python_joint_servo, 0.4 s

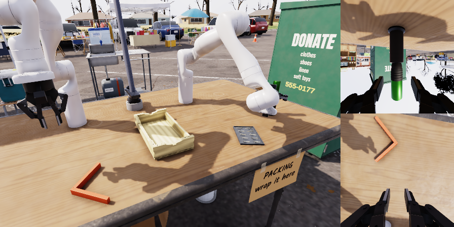R joints 19 16 30 111 -10 55 24, 430 -361 202, 1 -1 -100, 14 -99 1, 31. L joints 2 66 4 77 55 93 33, 481 593 130, -49 84 -24, -86 -50 0, 58. Camera 1073 -218 460, -83 35 -43, 41 91 -4
right.servo_j([0.327, 0.282, 0.520, 1.933, -0.168, 0.956, 0.411])
right.gripper.move(0.031)
left.servo_j([0.028, 1.152, 0.069, 1.351, 0.966, 1.629, 0.577])
left.gripper.move(0.058)

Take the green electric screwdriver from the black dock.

right.servo_j([0.327, 0.282, 0.520, 1.932, -0.168, 0.958, 0.411])
left.servo_j([-0.005, 1.145, 0.084, 1.413, 0.998, 1.564, 0.550])
